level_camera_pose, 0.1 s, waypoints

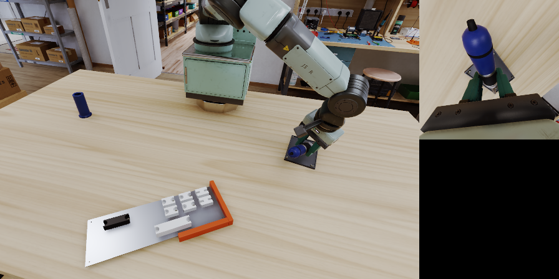R 309 424 522, -3 94 34, -58 -29 76, 32. Camera 1247, 2 61 79, 100 -3 0
R577606381497594534442471576032

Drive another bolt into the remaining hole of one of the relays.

R579596384482597517449476583000
